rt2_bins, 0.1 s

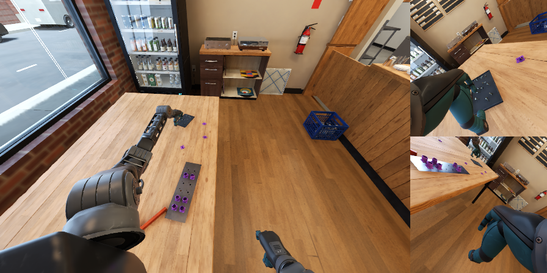R 407 70 56, 4 -1 -100, 25 97 0, 33, tips 15 14 124, 15 80 125, 7 43 74, -10 40 66. L 290 914 42, 7 12 -99, -63 -76 -14, 28, tips 16 -16 108, 16 -76 108, 6 -44 75, -10 -40 66. Base. Head 70 45. Camera 188 76 712, 24 66 -71, 94 -35 0

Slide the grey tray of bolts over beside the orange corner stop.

0 128 128 128 128 128 128 166 128 128 128 128 128 128 128 128 128 128 128 128 126 131 126 125 131 124 217 128 128 128 128 131 128 128 128 128 128 128 128 128 128 128 128 128
